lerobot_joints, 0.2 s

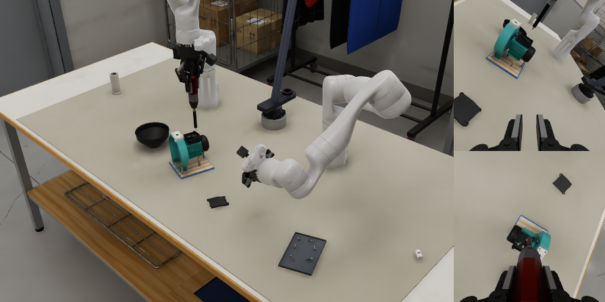R joints 20 31 -44 67 21 89 43, 415 15 337, 0 0 -100, 97 23 1, 30. L joints -51 66 -52 87 -7 80 85, 441 292 157, -35 -83 -44, -83 6 55, 16. Camera 1416 1238 1095, -57 -61 -54, -71 70 -4
{"right_j1.pos": 20.2, "right_j2.pos": 31.2, "right_j3.pos": -44.3, "right_j4.pos": 67.4, "right_j5.pos": 21.4, "right_j6.pos": 88.7, "right_j7.pos": 43.0, "right_grip.pos": 35, "left_j1.pos": -51.0, "left_j2.pos": 66.5, "left_j3.pos": -51.6, "left_j4.pos": 86.7, "left_j5.pos": -6.7, "left_j6.pos": 79.9, "left_j7.pos": 84.5, "left_grip.pos": 19}

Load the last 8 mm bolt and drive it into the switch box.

{"right_j1.pos": 16.4, "right_j2.pos": 30.7, "right_j3.pos": -48.6, "right_j4.pos": 72.4, "right_j5.pos": 22.5, "right_j6.pos": 86.8, "right_j7.pos": 52.8, "right_grip.pos": 23, "left_j1.pos": -52.5, "left_j2.pos": 63.5, "left_j3.pos": -46.4, "left_j4.pos": 84.8, "left_j5.pos": -5.5, "left_j6.pos": 84.5, "left_j7.pos": 77.8, "left_grip.pos": 23}
